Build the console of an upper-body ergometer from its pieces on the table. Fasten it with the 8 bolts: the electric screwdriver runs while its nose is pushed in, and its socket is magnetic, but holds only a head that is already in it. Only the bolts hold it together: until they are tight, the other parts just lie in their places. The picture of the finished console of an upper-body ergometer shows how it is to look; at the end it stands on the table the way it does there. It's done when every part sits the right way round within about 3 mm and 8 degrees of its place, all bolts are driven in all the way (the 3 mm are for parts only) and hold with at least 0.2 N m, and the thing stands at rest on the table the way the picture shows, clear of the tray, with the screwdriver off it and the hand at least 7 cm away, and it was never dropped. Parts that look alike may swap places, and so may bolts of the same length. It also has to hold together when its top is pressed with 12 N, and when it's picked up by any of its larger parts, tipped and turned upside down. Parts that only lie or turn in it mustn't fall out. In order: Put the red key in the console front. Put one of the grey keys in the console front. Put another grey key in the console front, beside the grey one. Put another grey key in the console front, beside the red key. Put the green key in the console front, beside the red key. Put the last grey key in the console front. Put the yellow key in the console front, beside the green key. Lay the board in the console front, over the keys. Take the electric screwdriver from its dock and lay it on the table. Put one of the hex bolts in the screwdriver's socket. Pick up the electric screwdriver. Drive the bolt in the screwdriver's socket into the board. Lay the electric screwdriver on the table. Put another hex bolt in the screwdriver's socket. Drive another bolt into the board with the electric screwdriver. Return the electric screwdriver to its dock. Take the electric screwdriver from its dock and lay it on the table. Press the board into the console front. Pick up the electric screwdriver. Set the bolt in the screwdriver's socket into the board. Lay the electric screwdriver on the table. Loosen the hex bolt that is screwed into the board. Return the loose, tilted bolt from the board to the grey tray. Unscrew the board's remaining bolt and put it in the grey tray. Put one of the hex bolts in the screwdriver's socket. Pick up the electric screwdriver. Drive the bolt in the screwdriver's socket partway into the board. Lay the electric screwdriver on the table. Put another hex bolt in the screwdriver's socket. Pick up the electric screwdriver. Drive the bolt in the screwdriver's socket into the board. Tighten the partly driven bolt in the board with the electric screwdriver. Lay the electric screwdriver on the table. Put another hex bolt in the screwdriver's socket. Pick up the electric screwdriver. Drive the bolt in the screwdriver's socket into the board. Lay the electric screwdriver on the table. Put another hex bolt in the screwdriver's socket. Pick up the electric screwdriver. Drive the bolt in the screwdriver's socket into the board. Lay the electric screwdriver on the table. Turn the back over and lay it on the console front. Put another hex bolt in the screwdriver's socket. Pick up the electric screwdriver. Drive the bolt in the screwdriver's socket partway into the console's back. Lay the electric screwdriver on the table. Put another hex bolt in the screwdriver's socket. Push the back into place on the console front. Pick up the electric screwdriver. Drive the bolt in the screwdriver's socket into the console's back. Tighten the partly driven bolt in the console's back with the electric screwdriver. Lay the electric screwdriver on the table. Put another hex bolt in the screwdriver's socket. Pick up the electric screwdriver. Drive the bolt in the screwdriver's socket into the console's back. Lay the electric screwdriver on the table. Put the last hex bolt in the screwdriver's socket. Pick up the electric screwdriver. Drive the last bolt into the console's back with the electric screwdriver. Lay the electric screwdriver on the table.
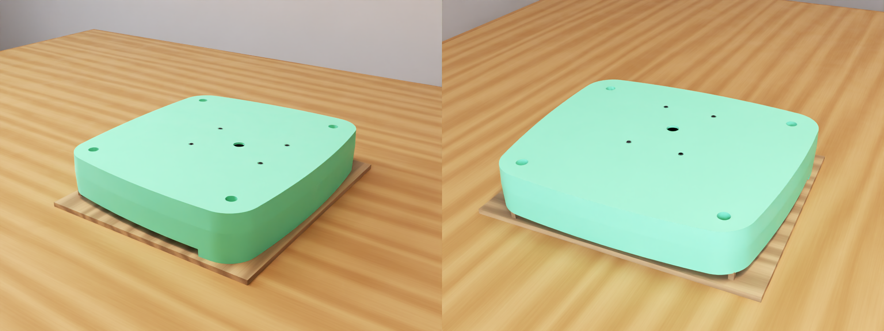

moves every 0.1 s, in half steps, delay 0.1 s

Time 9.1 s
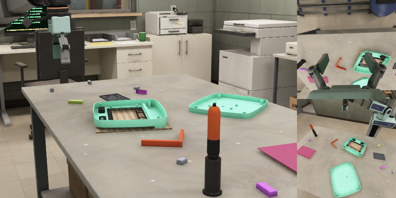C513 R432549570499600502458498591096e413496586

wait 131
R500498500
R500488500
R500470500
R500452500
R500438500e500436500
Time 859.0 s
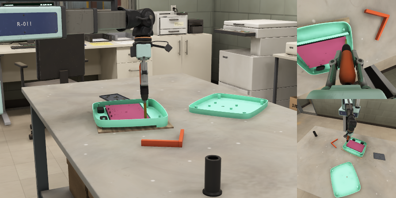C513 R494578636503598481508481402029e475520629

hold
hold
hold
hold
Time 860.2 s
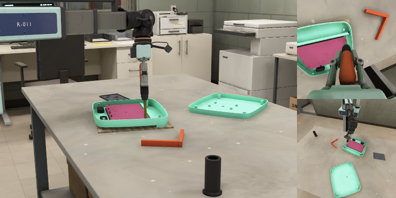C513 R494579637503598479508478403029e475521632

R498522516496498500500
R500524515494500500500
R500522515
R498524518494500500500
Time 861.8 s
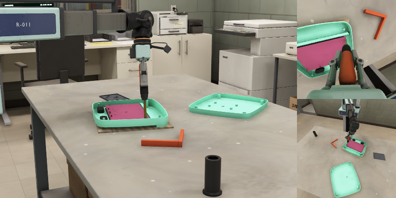C513 R494580639504596473508473404030e474522636

hold
R499524509
hold
R499526509500500500500
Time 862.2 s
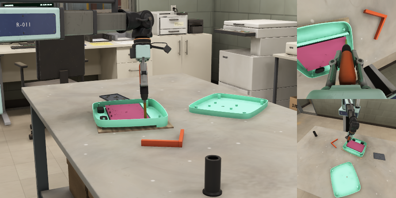C513 R494580638504596474508474404030e475522636

R498524507
hold
hold
hold
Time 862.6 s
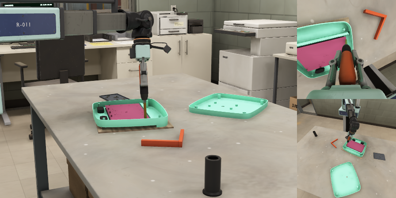C513 R494580638504596474508474404030e474522636

hold
R500526506
R498524505
R498526507
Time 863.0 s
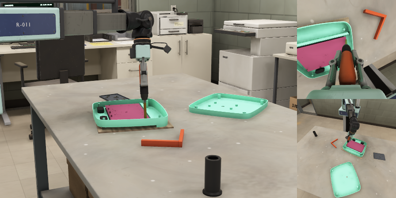C513 R494580639504596473508473404030e475522637

R498524507
R498526507
R498524507
hold
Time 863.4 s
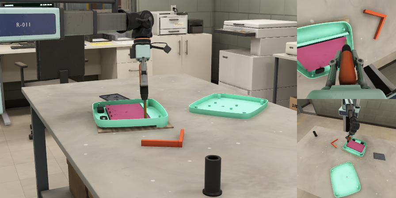C513 R494580639504596473507473404030e475522637

hold
R500526504
R498524507
hold
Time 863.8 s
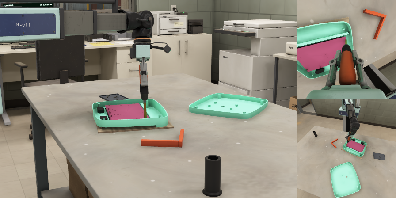C513 R494580639504596473507473404030e475522637

hold
hold
hold
hold
